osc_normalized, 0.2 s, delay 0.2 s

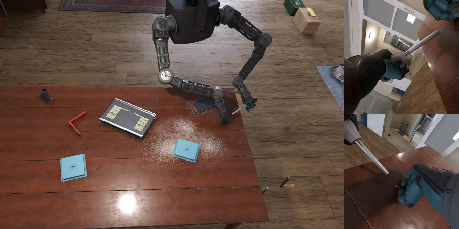R 598 33 -2, -1 13 -99, 100 7 0, 3, tips 17 34 106, 18 60 108, 7 43 74, -10 40 66. L 620 230 52, 57 37 -73, -82 30 -49, 0, tips 36 -63 103, 20 -35 71, 5 -34 71, -9 -31 65. Base. Camera 1368 -804 1419, -52 29 -80, 38 92 8

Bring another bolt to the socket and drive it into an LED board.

[0.002, -0.001, -0.003, -0.025, -0.008, 0.000, 1.00, 0.000, 0.006, 0.000, -0.005, -0.007, 0.001, 0.000, 0.000, 0.000, 0.000, 0.000, 0.000, 0.001, -0.044, -0.045, 0.000, 0.000, 0.000, 1.00, 0.000, 0.000, 0.000, 0.000, 0.000, 0.000, 0.000, 0.000, 0.000, 0.000, 0.000, 0.000, 0.000, 0.000, 0.000]
